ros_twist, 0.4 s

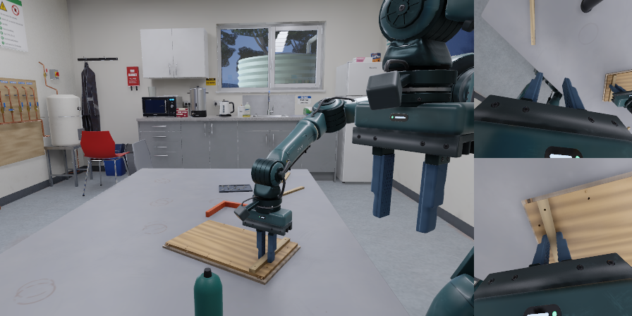R 526 -107 27, 0 0 -100, 87 -50 1, 15. L 388 252 277, 0 0 -100, 58 -82 0, 40. Base. Camera 552 589 404, 6 -98 -19, -100 -6 -1

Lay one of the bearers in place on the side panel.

right_twist: {linear: {x: 0.000, y: 0.000, z: 0.005}, angular: {x: 0.00, y: 0.00, z: 0.00}}
right_gripper: {position: 0.033}
left_twist: {linear: {x: 0.000, y: 0.000, z: 0.000}, angular: {x: 0.00, y: 0.00, z: 0.00}}
left_gripper: {position: 0.040}
cmd_vel: {linear: {x: 0.000, y: 0.000}, angular: {z: 0.000}}
